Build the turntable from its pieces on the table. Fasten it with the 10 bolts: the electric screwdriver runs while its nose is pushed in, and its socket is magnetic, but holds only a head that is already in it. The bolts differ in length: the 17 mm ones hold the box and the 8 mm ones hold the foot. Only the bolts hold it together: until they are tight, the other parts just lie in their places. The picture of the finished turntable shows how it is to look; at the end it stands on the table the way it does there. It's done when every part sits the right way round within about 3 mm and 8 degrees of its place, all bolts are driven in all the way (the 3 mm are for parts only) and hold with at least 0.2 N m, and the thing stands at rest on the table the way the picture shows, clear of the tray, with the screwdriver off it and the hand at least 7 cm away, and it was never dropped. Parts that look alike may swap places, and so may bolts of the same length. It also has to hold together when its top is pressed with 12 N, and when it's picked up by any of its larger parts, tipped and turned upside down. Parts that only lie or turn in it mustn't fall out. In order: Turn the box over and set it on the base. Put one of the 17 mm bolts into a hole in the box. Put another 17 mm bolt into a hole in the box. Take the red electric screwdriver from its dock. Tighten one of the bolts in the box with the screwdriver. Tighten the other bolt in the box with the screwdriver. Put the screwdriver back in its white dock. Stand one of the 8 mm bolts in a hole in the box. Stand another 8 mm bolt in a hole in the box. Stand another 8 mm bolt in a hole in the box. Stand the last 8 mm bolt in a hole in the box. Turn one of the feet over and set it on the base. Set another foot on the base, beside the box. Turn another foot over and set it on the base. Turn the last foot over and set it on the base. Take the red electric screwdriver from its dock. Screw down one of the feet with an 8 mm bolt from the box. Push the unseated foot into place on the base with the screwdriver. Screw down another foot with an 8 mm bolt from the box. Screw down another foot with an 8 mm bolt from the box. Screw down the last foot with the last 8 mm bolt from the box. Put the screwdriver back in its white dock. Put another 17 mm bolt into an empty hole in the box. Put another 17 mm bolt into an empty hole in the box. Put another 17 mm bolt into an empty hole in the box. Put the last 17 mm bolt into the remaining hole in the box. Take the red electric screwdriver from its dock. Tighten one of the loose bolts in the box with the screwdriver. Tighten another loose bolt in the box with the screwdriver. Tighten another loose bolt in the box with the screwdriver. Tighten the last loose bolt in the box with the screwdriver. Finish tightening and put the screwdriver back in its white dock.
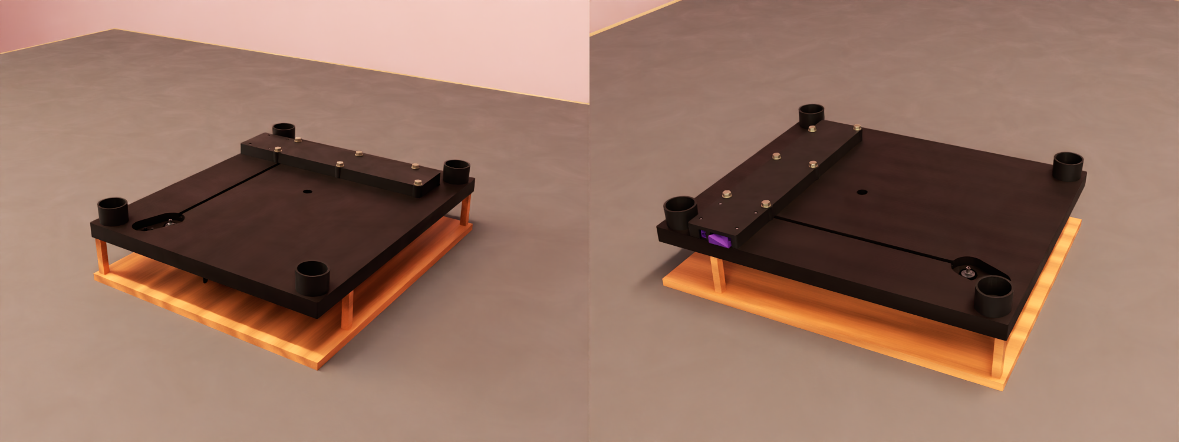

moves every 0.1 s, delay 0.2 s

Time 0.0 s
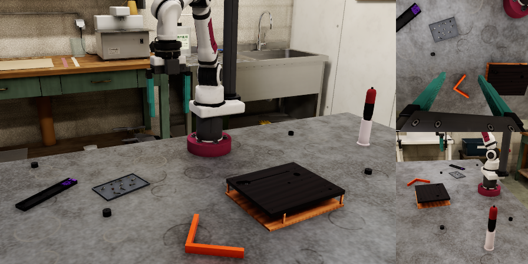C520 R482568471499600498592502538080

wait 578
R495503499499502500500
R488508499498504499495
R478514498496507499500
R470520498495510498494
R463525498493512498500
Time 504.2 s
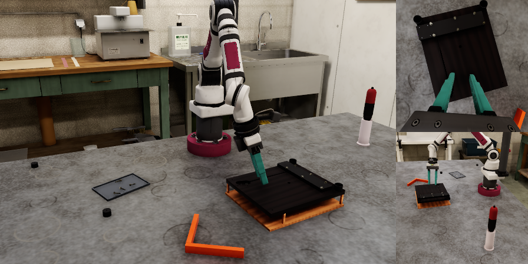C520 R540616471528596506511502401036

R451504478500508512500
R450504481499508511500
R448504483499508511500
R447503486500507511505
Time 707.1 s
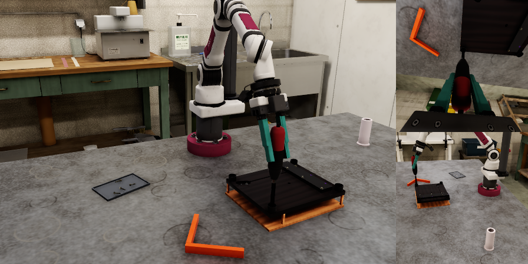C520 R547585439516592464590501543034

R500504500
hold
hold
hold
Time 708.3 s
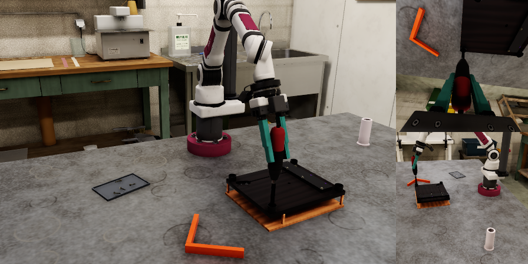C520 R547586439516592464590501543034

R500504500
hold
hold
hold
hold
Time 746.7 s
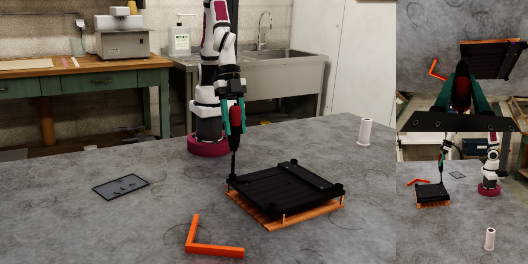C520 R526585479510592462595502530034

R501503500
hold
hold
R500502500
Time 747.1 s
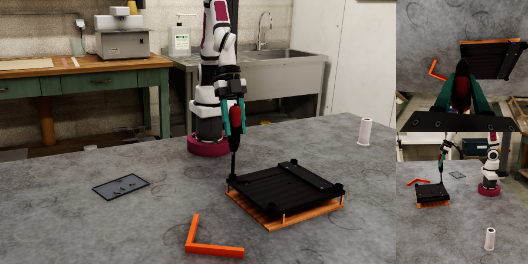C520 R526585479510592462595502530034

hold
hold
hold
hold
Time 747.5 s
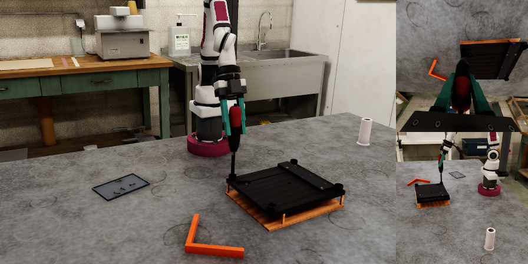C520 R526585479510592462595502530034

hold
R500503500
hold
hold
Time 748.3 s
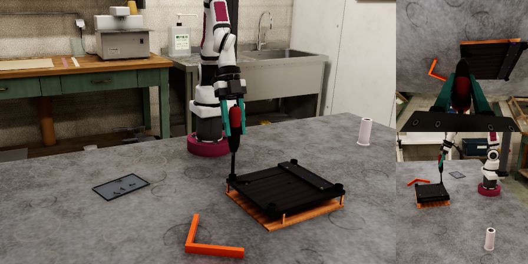C520 R526585479510592462595502530034

R501503500
hold
R500502500
hold
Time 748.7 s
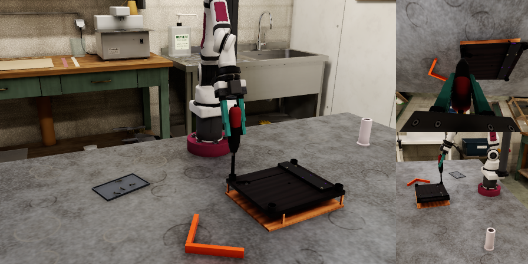C520 R526586479510592462595502530034

hold
hold
hold
hold
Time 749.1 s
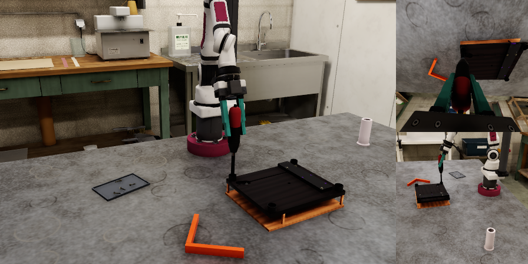C520 R526586479510592462595502530034

hold
hold
R501503500
hold
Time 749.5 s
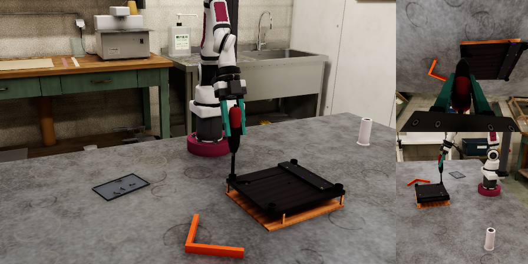C520 R526586479510592462595502530034

R500502500
R500502500
hold
R500503500
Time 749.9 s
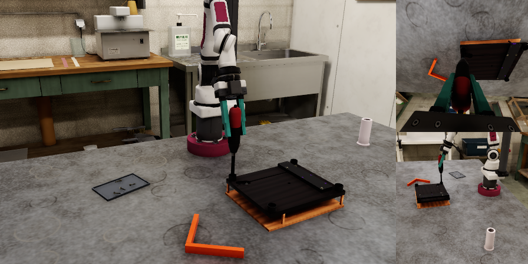C520 R526586479510592462595502530034

hold
hold
hold
hold
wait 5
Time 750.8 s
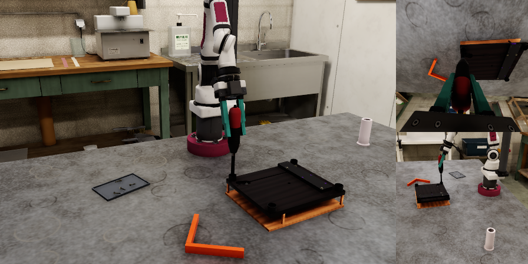C520 R526586479510592462595502530034

hold
hold
hold
hold
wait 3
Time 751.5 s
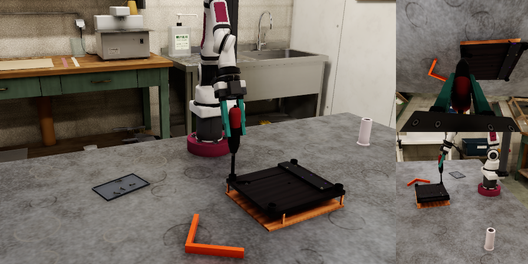C520 R526586479510592462595502530034

hold
hold
hold
hold
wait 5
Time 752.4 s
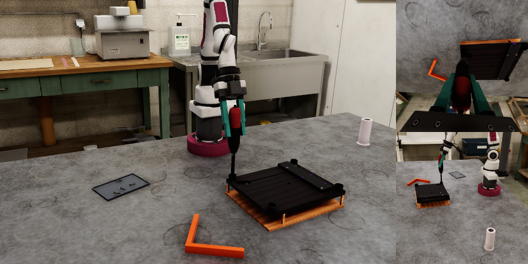C520 R526586479510592462595502530034

hold
hold
hold
hold
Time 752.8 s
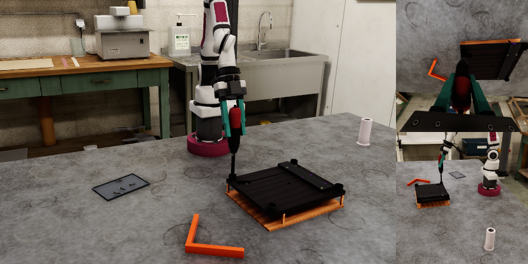C520 R526586479510592462595502530033

hold
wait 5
R500502500500499500500
R501500500500498500500
R501499500500498500500
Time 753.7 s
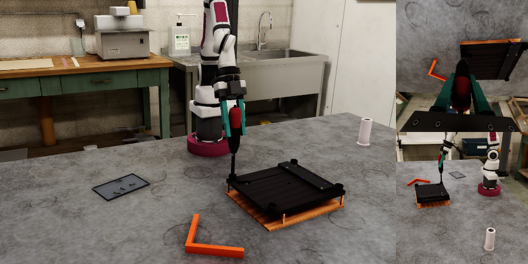C520 R526586479510592462595502530034

R500498500500498500500
R500497500500498500500
R500497500
R500496500500499500500
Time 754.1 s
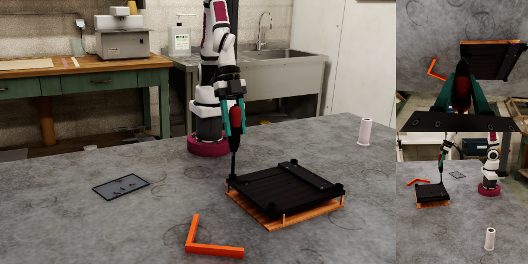C520 R526585479511592463594502533034

R500495500
hold
R500498500
hold
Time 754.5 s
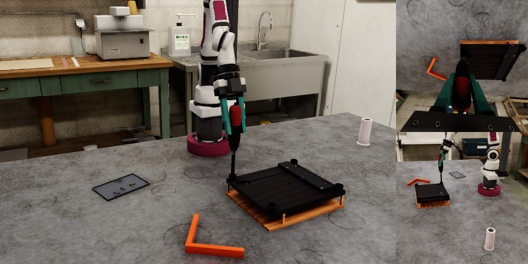C520 R526584479512592463594502535034

hold
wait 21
R500497501
R500495501
R500492500
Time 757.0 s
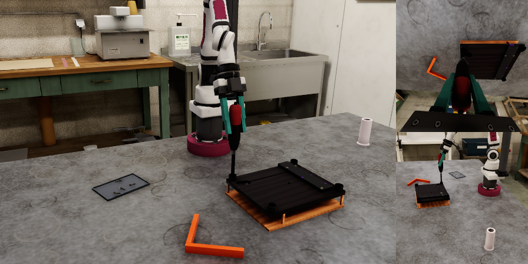C520 R526584479512592463594502535034

R500491500
R500492500
R500494500
R500496500
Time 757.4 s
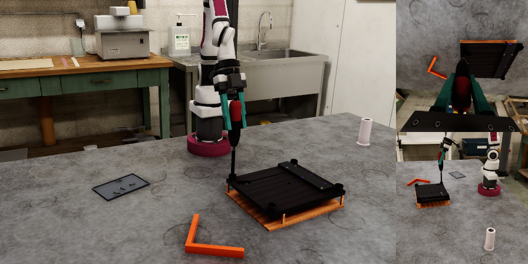C520 R526581480512592463594502535034

hold
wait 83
R501497500
R503493500500499500500
R511491501500496500500
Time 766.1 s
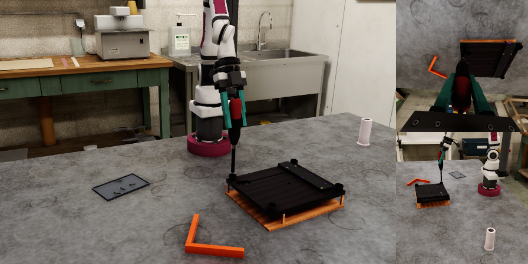C520 R526580480512592463594502535034

R522491502500493500500
R534494506500489500500
R543497509500485499500
R548500512500483499500
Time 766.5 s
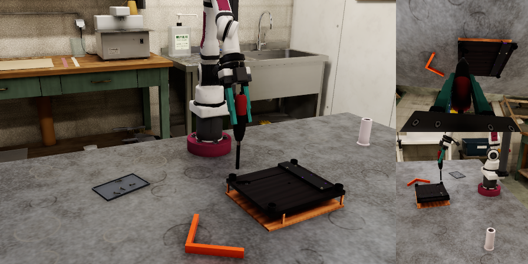C520 R530577480513592463592502538034

R550501515500483499500
R548501518500483499500
R545501520500483498500
R538503518500486498500
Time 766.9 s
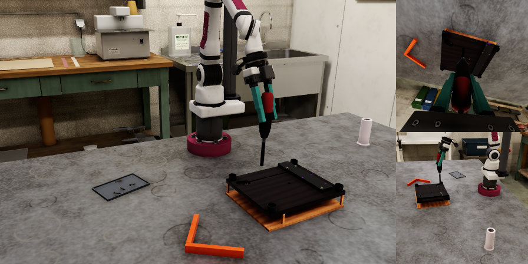C520 R552577485521592467580503560034

R528505514500489499500
R517505510500493499500
R508504505
R502502501
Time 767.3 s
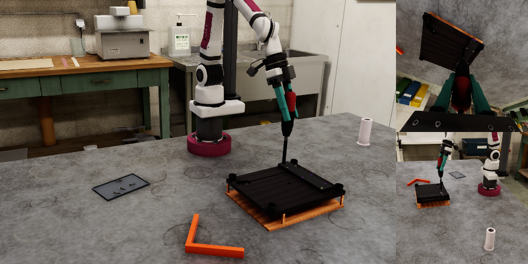C520 R569578493528592472566503575034

hold
R500499500
hold
hold
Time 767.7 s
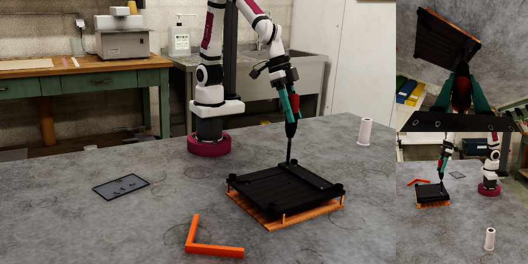C520 R571580494529592473564502576034

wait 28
R500502500501500501500
R501505500
R501505500
hold
R500500500
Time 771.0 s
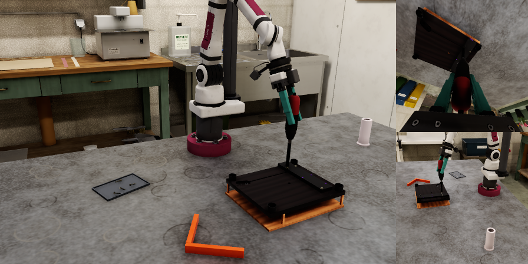C520 R571581494528592474564502576034

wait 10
R500500500
R500501500
R500501500
R499501500
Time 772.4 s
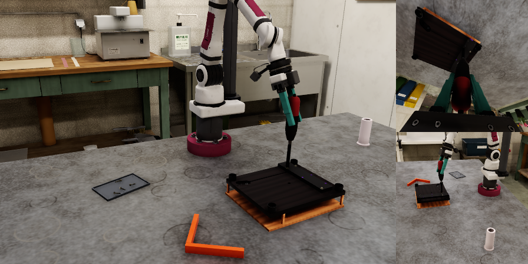C520 R571582494528592473564502576034

R499501500
R500501500
R500501500
R500501500
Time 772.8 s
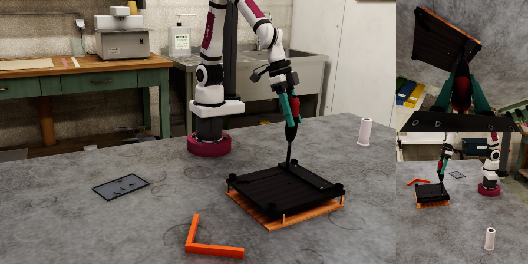C520 R571583494529592474564502577034

R500502500
hold
R500502500
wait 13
R500501500
R500500500
R500497500
R500494500
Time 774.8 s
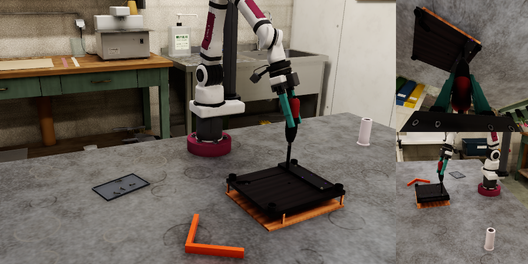C520 R571583494529592474564502576034

R500489500
R500484500
R500483500
R500486500
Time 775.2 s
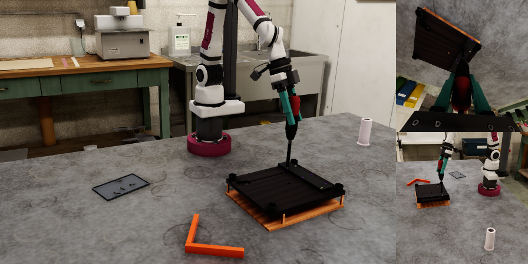C520 R571581494528592473564502577034

R500491500
hold
hold
hold
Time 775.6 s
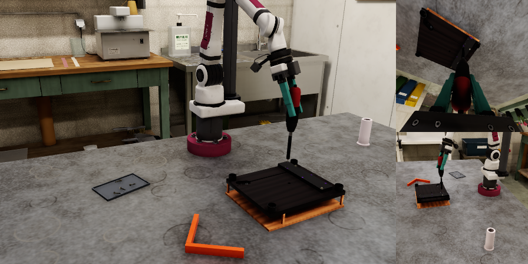C520 R571575494528592474564502577034

hold
hold
hold
hold
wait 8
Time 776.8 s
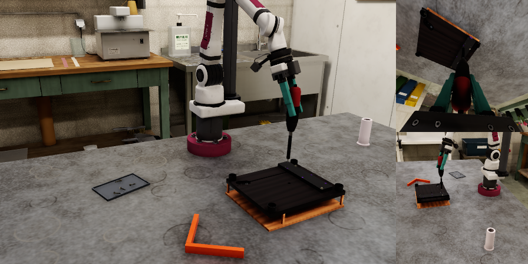C520 R571575494528592473564502577034

hold
hold
hold
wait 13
R501499501500499500500
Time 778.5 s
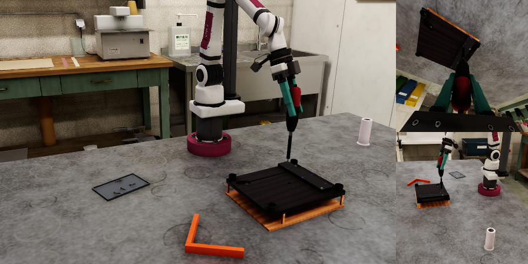C520 R571575494528592473564502577034

R503499504500494500500
R506499509500488500500
R509500515500479500500
R511501519500472500500
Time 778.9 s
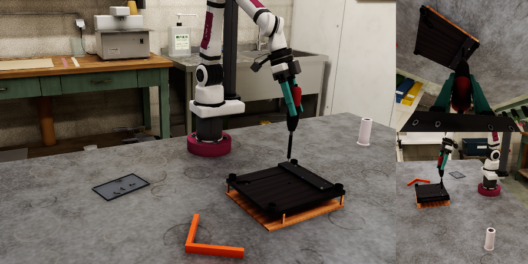C520 R572575495530592475559502580034

R512502521500469499500
R511502521500470499500
R509503517500476500500
R507504512501483500500
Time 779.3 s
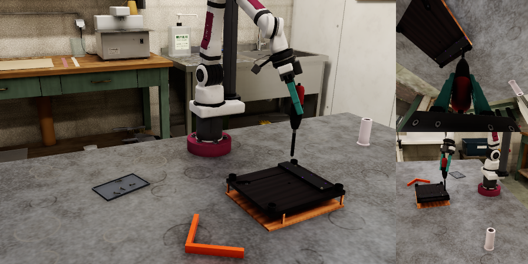C520 R577576504538592489522502598034

R503505507501491500500
R500504502500497500500
hold
R500500500
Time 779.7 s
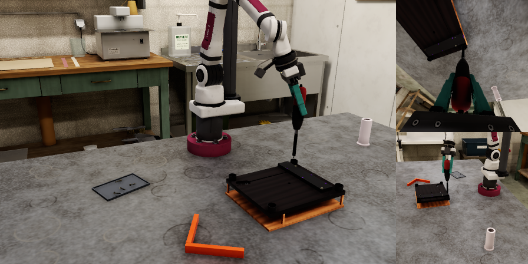C520 R580578509539592498500502600034

hold
hold
hold
hold
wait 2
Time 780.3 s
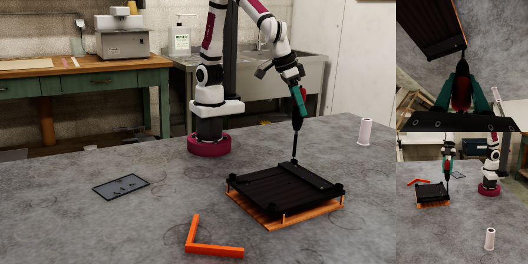C520 R580578509539592498500502600034

hold
hold
hold
hold
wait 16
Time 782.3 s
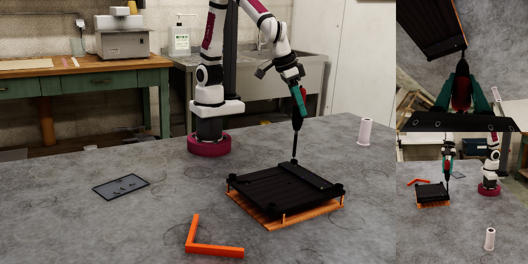C520 R580578509539592498500502600034

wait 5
R500500500
R501506501500500499500
R501512501
R500510501
hold
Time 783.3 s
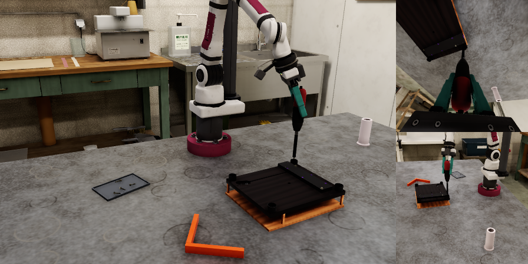C520 R580580509540592498500502600034

hold
hold
hold
hold
hold
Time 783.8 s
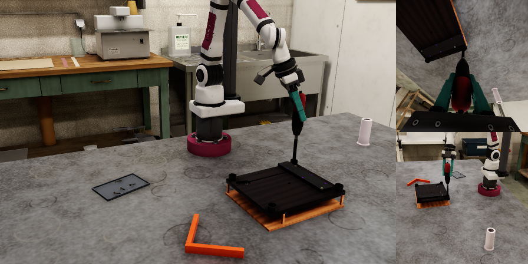C520 R580582509540592498500502600034

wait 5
R500500500
hold
R500501500
R500502500
hold
R499501500
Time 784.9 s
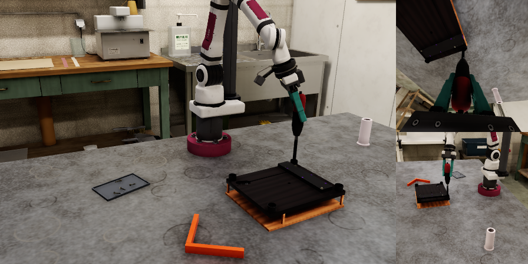C520 R580583509540592498500502600034

R499501499
hold
R500500500
R500501500
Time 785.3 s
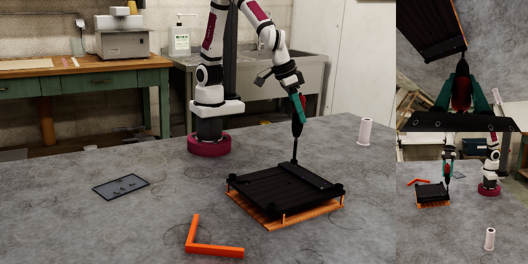C520 R580584509540592498500502600034

R499501500
R499501500
R500502500
hold
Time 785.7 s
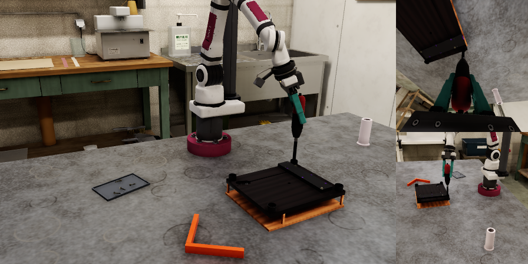C520 R580584509540592498500502600034

R500503500
hold
R500503500
R500503500
hold
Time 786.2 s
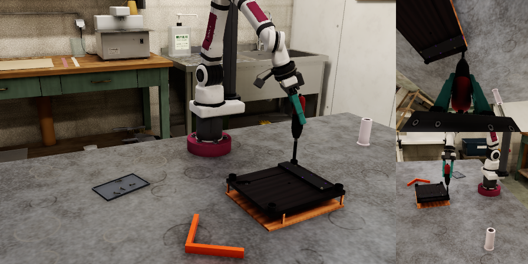C520 R580585509540592498501502600034

R500503500
hold
hold
hold
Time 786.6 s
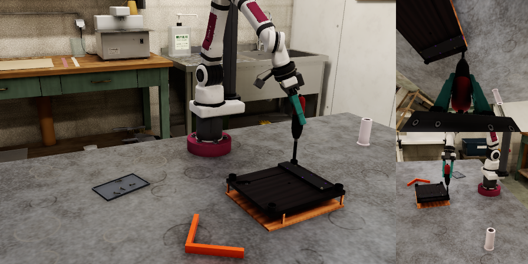C520 R580585509540592498501502600034

hold
hold
hold
R500503500
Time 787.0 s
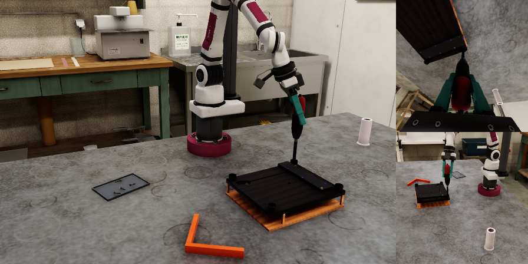C520 R580585509540592498500502600034

hold
hold
hold
R500503500
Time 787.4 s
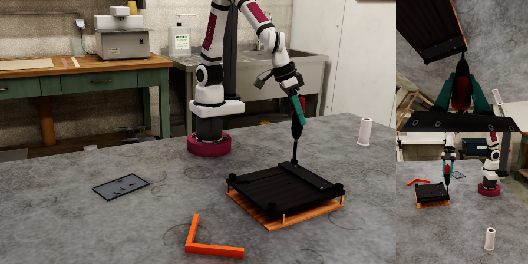C520 R580585509540592498500502600034

hold
hold
hold
hold
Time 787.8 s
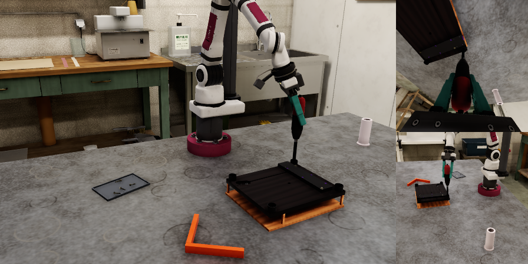C520 R580585509540592498500502600034

R499503500
hold
R500503500
hold
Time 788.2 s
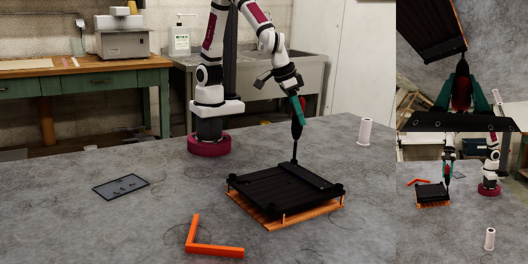C520 R580586509540591498500502600034

hold
hold
hold
hold
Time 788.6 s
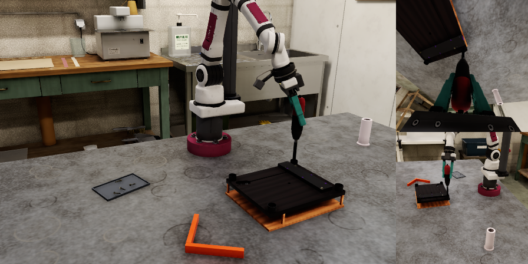C520 R580586509540592498500502600034

R500503500
hold
hold
hold
